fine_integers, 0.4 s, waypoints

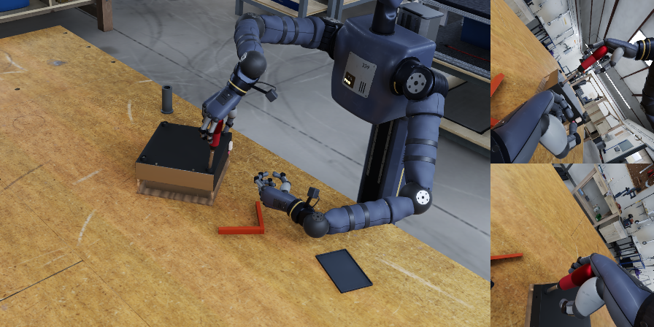R 652 11 258, -4 -26 -96, 98 16 -9, 52, tips 15 14 124, 24 81 125, 6 80 125, -10 40 66, -21 39 59. L 518 95 132, -45 -88 17, -89 46 0, 3, tips 18 -34 106, 18 -60 108, 6 -43 74, -10 -40 66, -21 -39 60. Base. Camera 1475 1273 1152, -49 -67 -55, -83 56 6
65209,1085,25797,19178,22898,-3458,5185,1512,1366,12384,2362,8071,12532,612,8031,12530,-1002,4041,6612,-2102,3949,5930,51765,9539,13232,7638,-12485,9044,277,1763,-3395,10633,1841,-6021,10821,646,-4324,7427,-1038,-4044,6554,-2139,-3896,5958,0,0,0

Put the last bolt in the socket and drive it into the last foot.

65099,1073,25652,22345,19732,-3039,5165,1508,1377,12385,2362,7977,12532,608,8069,12524,-1004,4041,6612,-2171,3959,5878,51796,9547,13215,7643,-12484,9042,282,1765,-3392,10633,1800,-6013,10820,642,-4343,7374,-1041,-4035,6554,-2102,-3903,5883,8,-2,-1
